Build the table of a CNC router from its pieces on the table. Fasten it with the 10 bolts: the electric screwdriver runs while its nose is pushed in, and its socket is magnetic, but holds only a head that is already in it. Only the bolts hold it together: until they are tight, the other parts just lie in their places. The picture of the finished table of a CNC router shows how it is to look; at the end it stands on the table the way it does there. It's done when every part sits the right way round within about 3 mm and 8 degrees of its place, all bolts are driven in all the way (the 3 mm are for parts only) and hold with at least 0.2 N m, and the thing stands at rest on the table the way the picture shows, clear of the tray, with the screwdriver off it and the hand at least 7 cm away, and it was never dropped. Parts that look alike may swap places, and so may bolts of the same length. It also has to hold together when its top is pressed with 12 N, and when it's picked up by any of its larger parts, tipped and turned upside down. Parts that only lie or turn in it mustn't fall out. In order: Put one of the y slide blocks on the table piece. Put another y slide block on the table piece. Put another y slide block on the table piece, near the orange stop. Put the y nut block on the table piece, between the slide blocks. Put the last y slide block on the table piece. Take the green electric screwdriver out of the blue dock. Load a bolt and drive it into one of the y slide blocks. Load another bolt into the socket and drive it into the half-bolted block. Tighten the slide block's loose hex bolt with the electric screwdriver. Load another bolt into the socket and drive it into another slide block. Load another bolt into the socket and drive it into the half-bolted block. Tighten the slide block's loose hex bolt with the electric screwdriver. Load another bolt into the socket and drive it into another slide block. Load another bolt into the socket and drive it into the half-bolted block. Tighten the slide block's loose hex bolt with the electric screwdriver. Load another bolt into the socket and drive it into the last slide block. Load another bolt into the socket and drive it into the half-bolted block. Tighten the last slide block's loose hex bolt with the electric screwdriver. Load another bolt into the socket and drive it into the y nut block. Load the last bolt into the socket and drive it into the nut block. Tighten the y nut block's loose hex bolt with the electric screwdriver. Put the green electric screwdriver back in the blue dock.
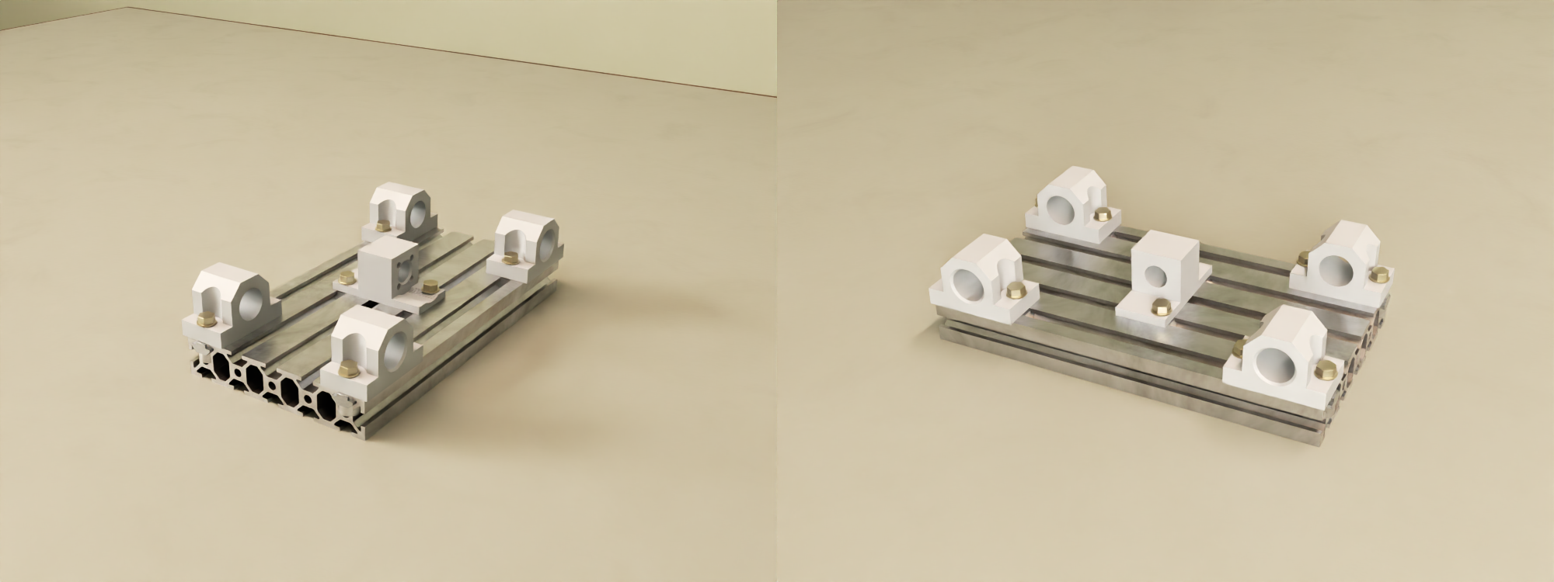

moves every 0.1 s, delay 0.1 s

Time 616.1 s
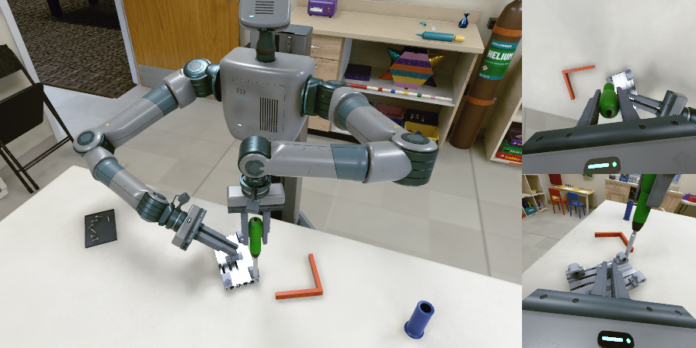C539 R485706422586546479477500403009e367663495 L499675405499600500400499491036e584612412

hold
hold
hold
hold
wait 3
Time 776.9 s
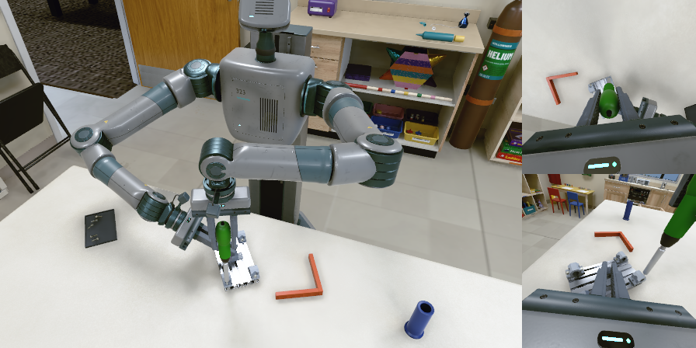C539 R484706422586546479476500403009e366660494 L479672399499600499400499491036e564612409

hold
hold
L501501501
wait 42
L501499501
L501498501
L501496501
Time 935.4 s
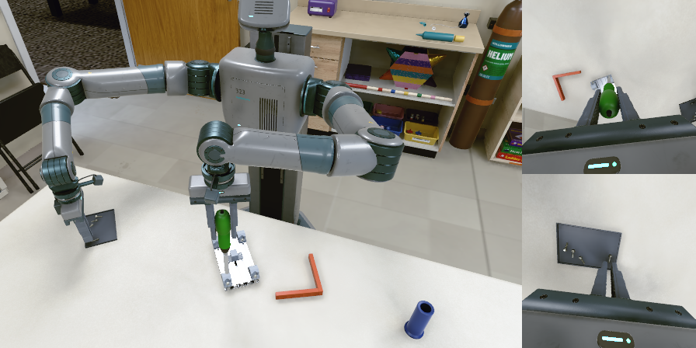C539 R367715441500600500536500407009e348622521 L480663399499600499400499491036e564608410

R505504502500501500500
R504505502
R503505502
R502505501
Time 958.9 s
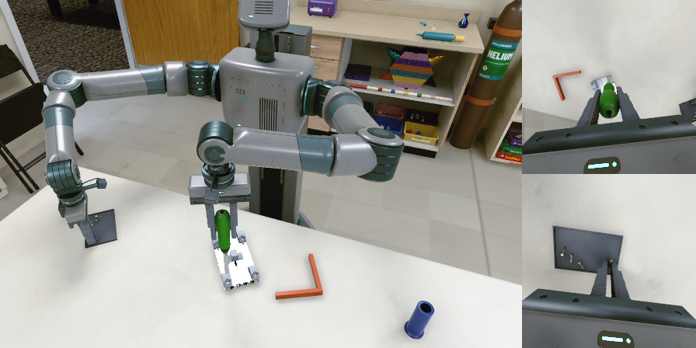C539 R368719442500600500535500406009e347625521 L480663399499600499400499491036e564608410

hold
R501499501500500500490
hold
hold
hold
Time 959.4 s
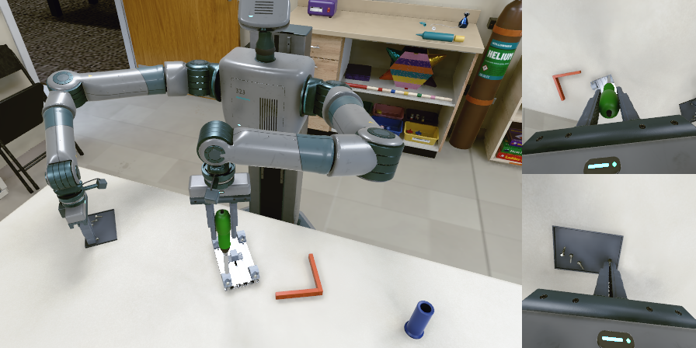C539 R368719442501600500535500406003e347625521 L480663399499600499400499491036e564608410

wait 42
R501494500
R502488500
R506477501499501498500
R512469501498503496500
R524470501496506490500e497492511
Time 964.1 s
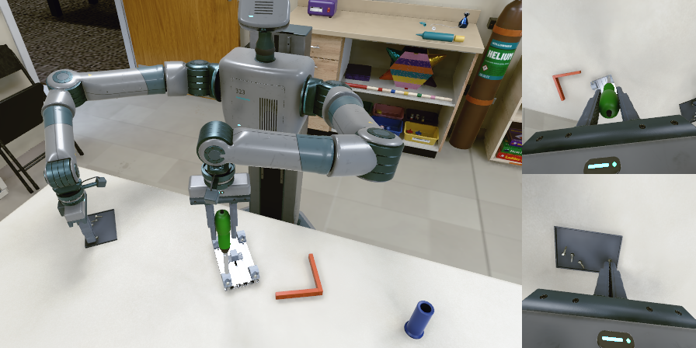C539 R369714442502600499534498406003e347623522 L480663399499600499400499491036e564608410

R536479501494509485500
R550489500492512478500
R561494500491515473500
R567496500491517470500
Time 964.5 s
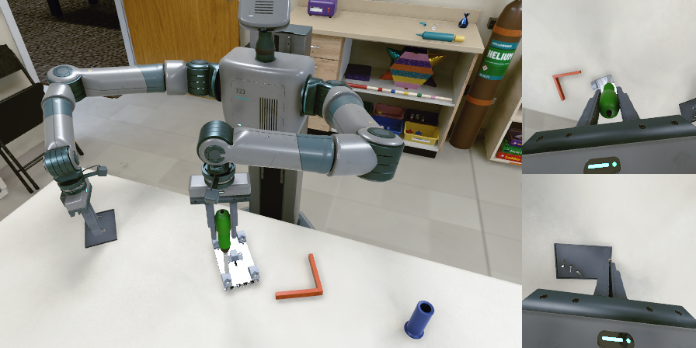C539 R383709442521597490521486403003e345624528 L480663399499600499400499491036e564608410

R569496500492517468500e494522523
R571496501493517466500 L499497505
R571495501495516465500 L496496511
R571494502496516464500 L488493523
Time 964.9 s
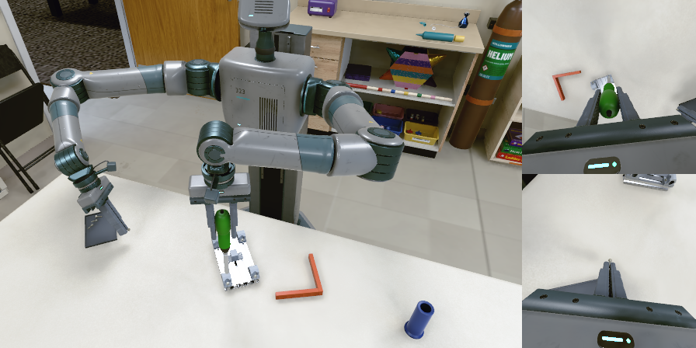C539 R402708442547586478499476403003e343631536 L480662400499600499400499491036e564607410

R570493503497515464500 L479490536
R569492503498513463500e501535510 L472487547
R568491503499512463500 L468485554
R567491502500511463500 L467485558
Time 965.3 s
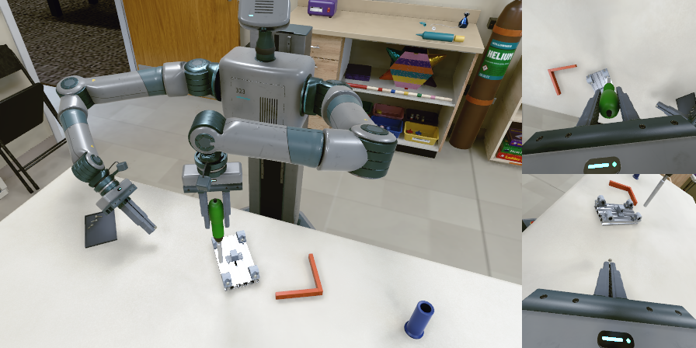C539 R425706443572562467475478406003e343641540 L473660411500600499400499491036e556604411

R565493502501509464500 L466487559
R558494502501508467500 L466488559
R549494502501506471500 L466488558
R537494502501504478500 L469492553
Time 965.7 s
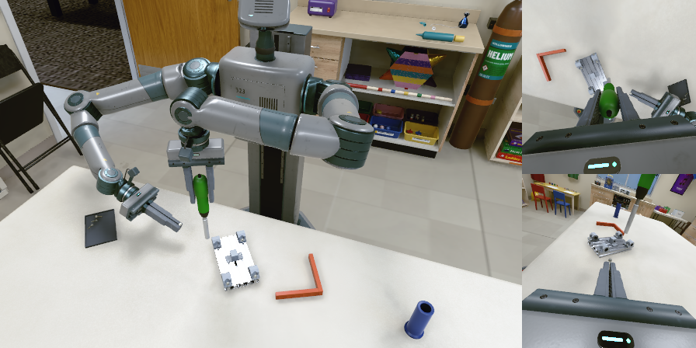C539 R444704443586532460461492408003e346659540 L461656429500600499400500491036e543600413

R526495502500503484500 L474498547e464492511
R517497502500502490500 L482506534
L490512521
L496511510
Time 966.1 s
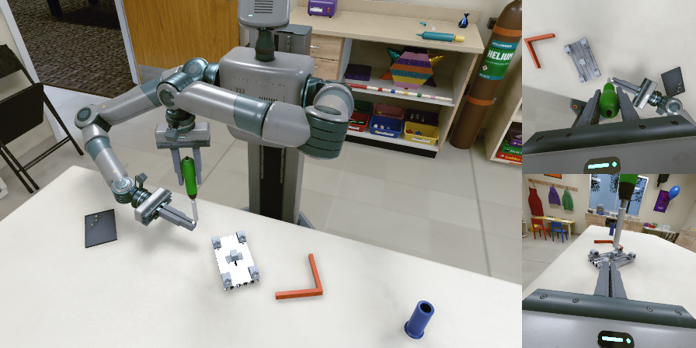C539 R452703444589517458457500410003e349668542 L453656443500600499400500491036e533598416

L499507504
hold
hold
R501498501
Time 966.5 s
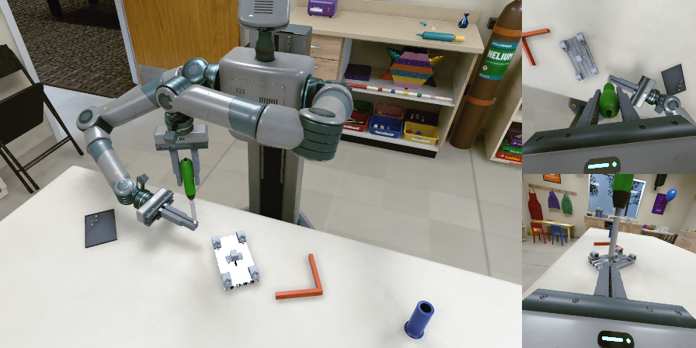C539 R453703444589515457457500410003e349669542 L452659444499600499400499491036e532600416

hold
hold
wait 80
L502500501
L502502501
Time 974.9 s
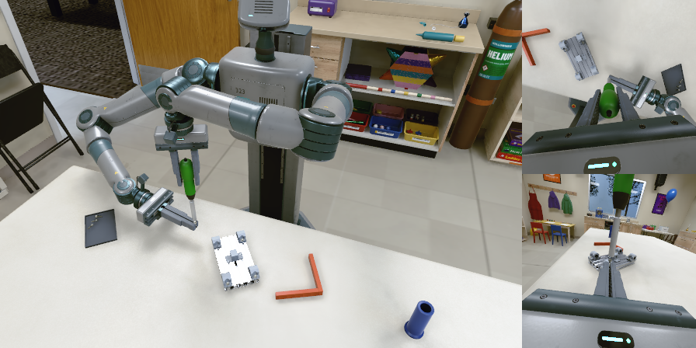C539 R453703444589516457457500410003e349668542 L452659444499600499400499491036e532600416

L502505501
L502507500
L502509500
L501510500
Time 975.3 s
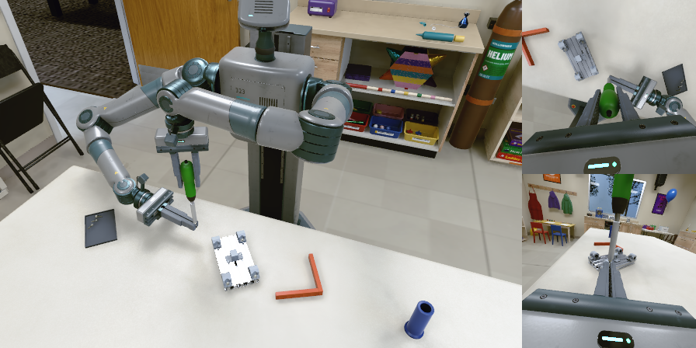C539 R453703444589516457457500410003e349668542 L452662444499600499400499491036e533601415

L501509501
L501506501
hold
L501502501
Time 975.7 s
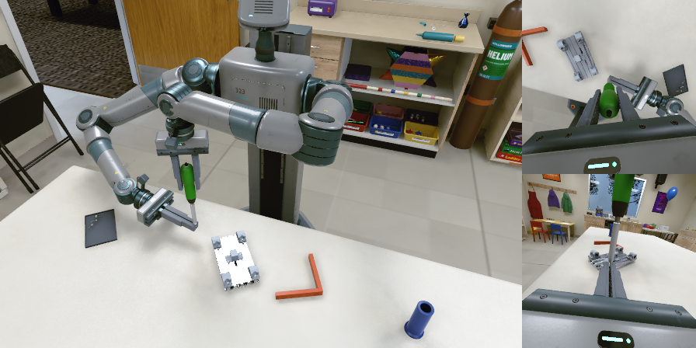C539 R453703444589517458457500410002e349668541 L452663444499600499400499491036e532602415

hold
L500500501
L500500502
L500499502
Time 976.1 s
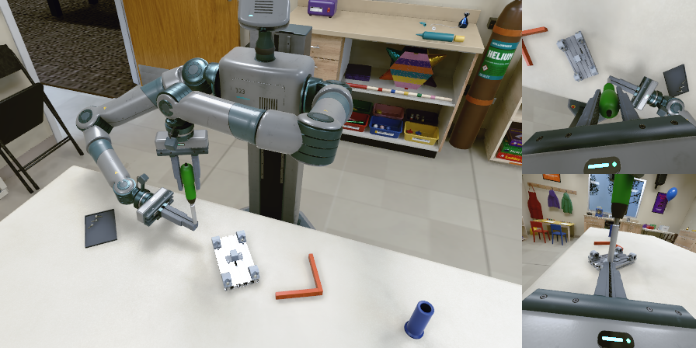C539 R453703444589516457457500410002e349668542 L452663444500600499400500491036e532602415

L501498501
L502498501
hold
L502499501
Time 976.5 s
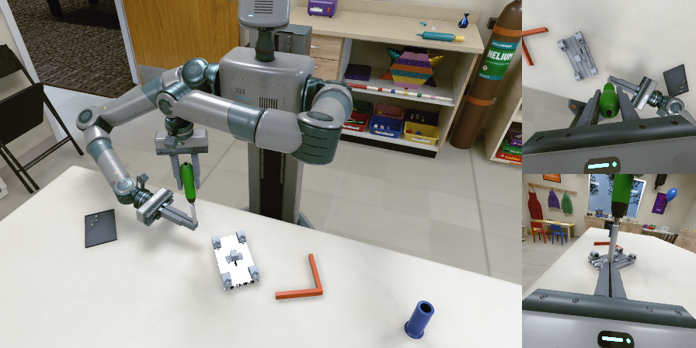C539 R453703444589516457457500410002e349668542 L452663444500600499400500491036e532602415

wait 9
L501497501
L502496501
hold
L501495501
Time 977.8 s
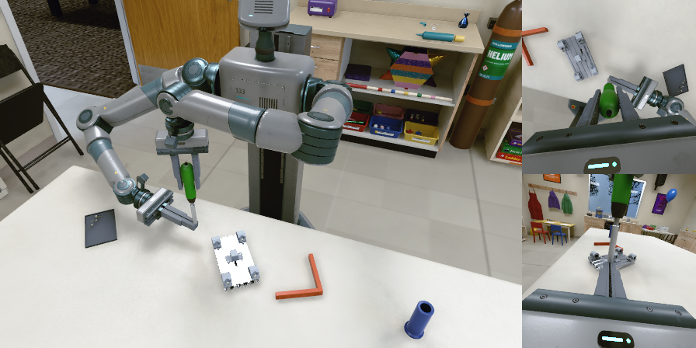C539 R453702444589515457457500410002e349668542 L452662444500600499400499491036e532601415

R501499501 L501498501
R501499501500500500500
hold
hold
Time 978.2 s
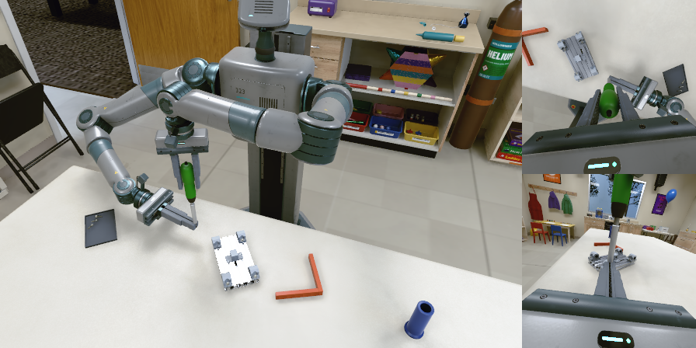C539 R453702444589515457457500410002e349668542 L452662444500600499400500491036e532601415

hold
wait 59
R501499500500500500514
hold
hold
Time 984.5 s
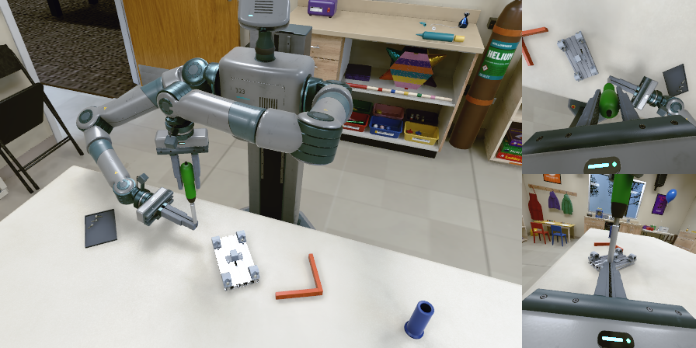C539 R453702444589515457457500410016e349668542 L452662444500600499400499491036e532602415

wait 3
L502497500
L502492500
L502485500
L502477501
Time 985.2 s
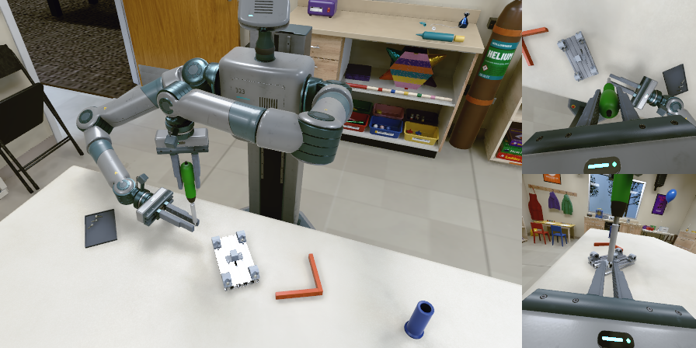C539 R453702444589515457457500410016e349668542 L452660444499600499400499491036e532601416

R502499500500500501493 L504474500
R504499498500499502500 L512482495
R507498493500498503500 L522495487
R513498483501495506500 L536510478
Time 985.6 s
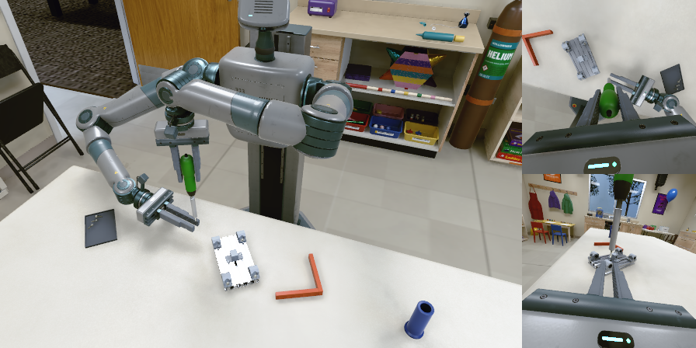C539 R454702443589516458458500409016e349668540 L455655443499600499400499491036e535598416

R520497473501492508500 L544521471
R526497464502489511500 L542529472
R530496459502486513500 L534533478
R531495456502485514500 L521530487
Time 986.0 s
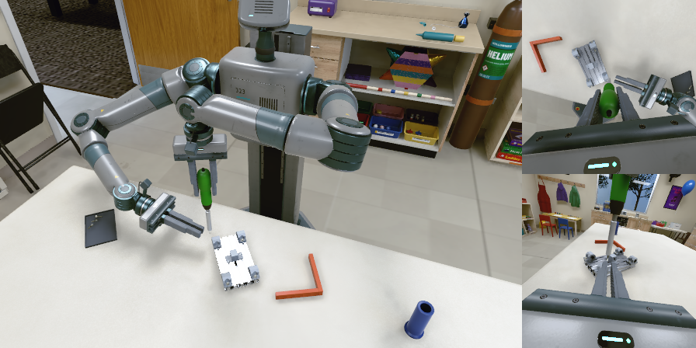C539 R461702433591526468468498405008e352663522 L467664434499600499400499491036e549605411

R531495455502484513500e531469416 L510525495
R531495454503483512500 L504515499
R532495453503483511500
R532494454502482510500
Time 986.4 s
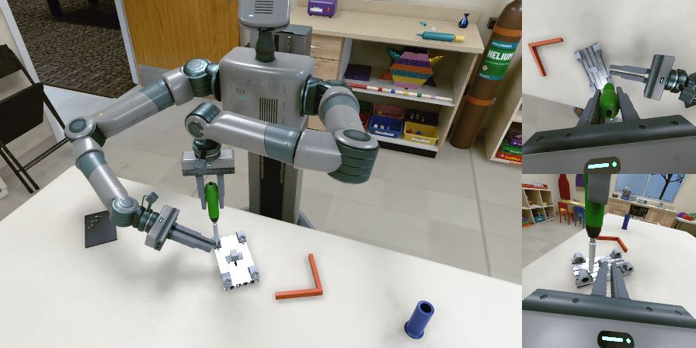C539 R470701418592538487487497401008e363654496 L469670432500600499400500491036e551609410

R530494457502483509500
R526495464502485507500
R521498472502489505500
R514507482501493503500
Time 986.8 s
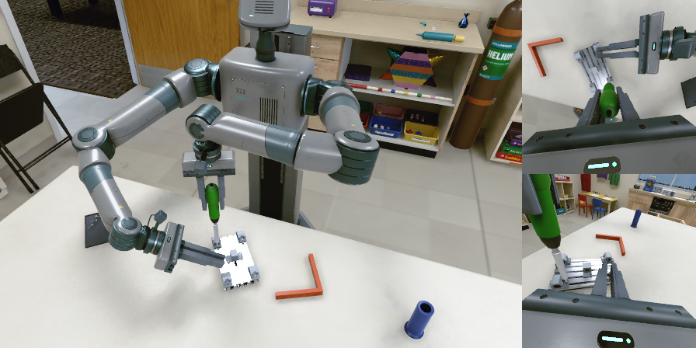C539 R479700405589545505506500400008e380650477 L470671432499600499400499491036e552610410

R508515490
R504518496
R502515499
R501509500
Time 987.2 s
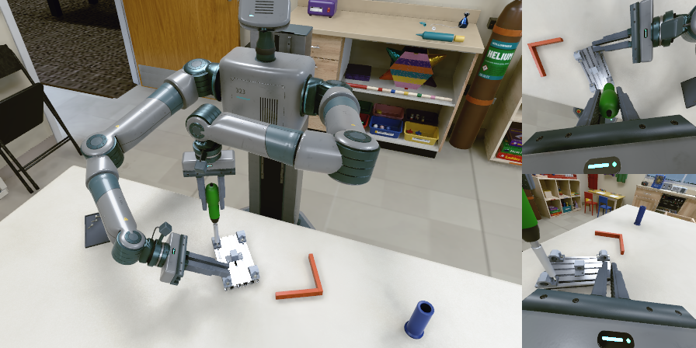C539 R481705403588546507508500400008e385653473 L469671432499600499400499491036e552610410

hold
hold
hold
hold
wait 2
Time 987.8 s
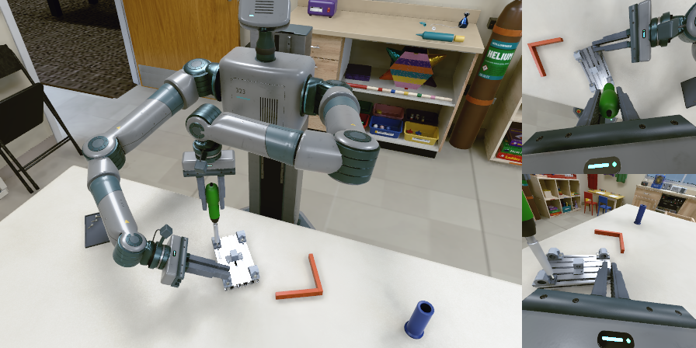C539 R481705402589546507507500400008e385654473 L470671432499600499400499491036e552610410

hold
hold
hold
hold
R500502501
R500503501
hold
hold
hold
hold
hold
hold
hold
R500504502
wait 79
L500499501
hold
L500500501
L500501501
L500502501
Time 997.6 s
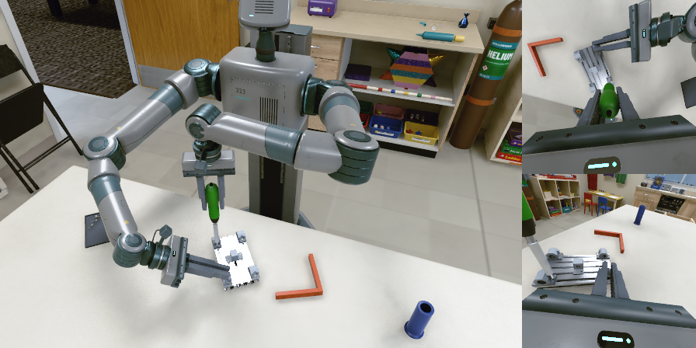C539 R481705403589545507507500400008e385654473 L469671432499600499400499491036e551610410

L500504501e500501500
L501505501
L501505501
L501504500
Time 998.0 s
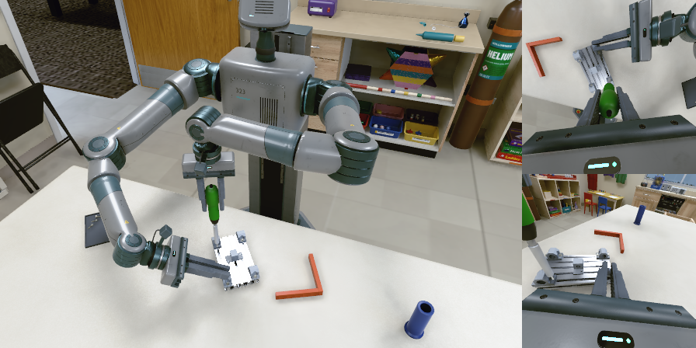C539 R481705403589545507507500400008e385655473 L469673432499600499400499491036e551610410

hold
hold
hold
hold
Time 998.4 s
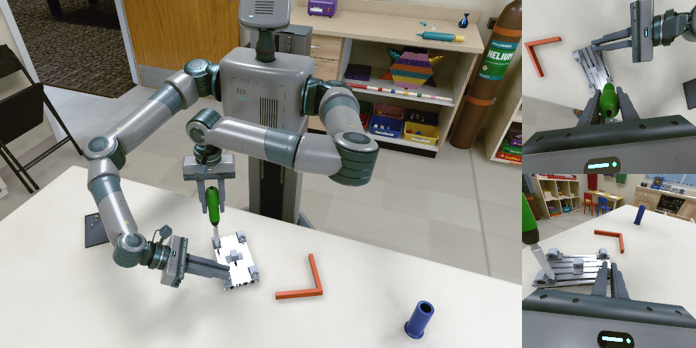C539 R481705403589545507507500400008e385655473 L469674432499600499400499491036e552611410

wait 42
L500499501
L500499502
L500501502
L500502501
L501503501
L501503501
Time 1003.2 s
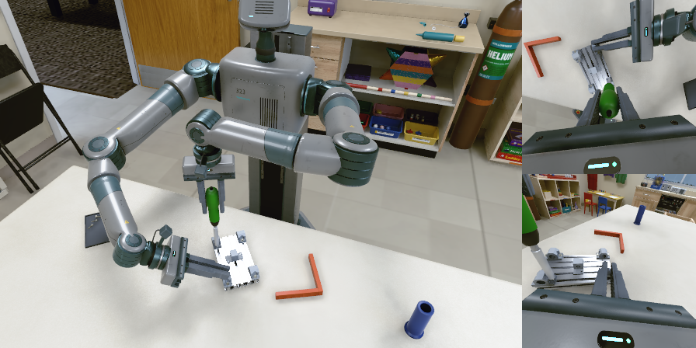C539 R481705403589545507507500400008e385654473 L469674432499600499400499491036e551611410

L501504501
L501504501
L501504501
hold
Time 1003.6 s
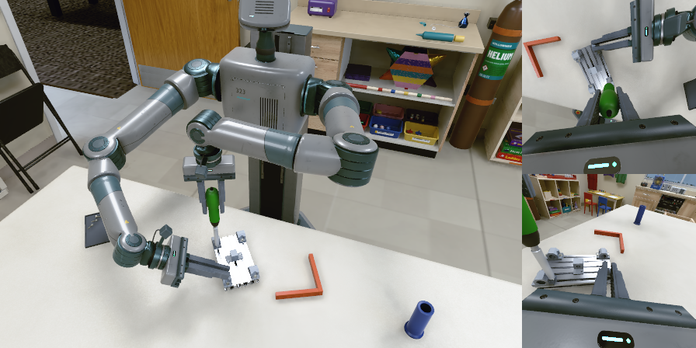C539 R481705403589545507507500400008e385655473 L469675433499600499400499491036e551611410

L501504501
hold
hold
hold
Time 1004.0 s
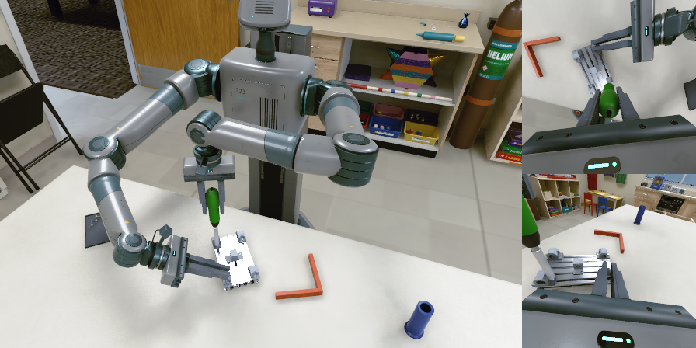C539 R481705403589545507507500400008e385655473 L469675433499600499400499491036e551611410

hold
hold
hold
hold
